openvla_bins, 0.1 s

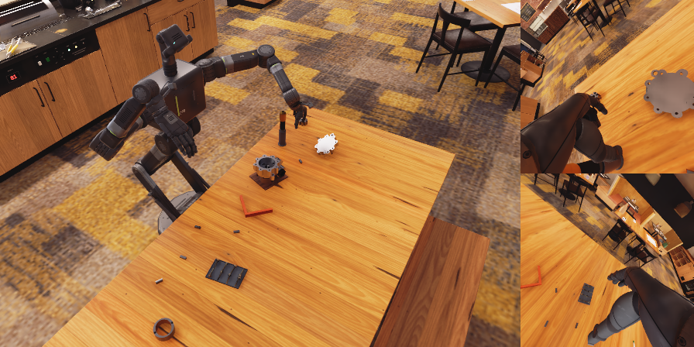R -280 -100 1391, 1 74 68, 84 36 -41, 96, tips 15 -12 123, 21 106 124, 4 106 125, -13 107 122, -28 104 102. L 216 -272 2123, -4 80 60, -53 49 -69, 44, tips 15 -6 124, 15 -87 125, 6 -44 74, -10 -40 66, -22 -39 59. Base. Camera 1383, -2 -74 -67

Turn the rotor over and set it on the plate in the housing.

128 128 128 128 128 128 255 128 128 128 128 128 128 128 128 128 128 128 128 128 128 128 133 121 143 129 122 122 118 128 128 128 128 128 128 128 128 128 128 128 128 128 128 128 128 128 128
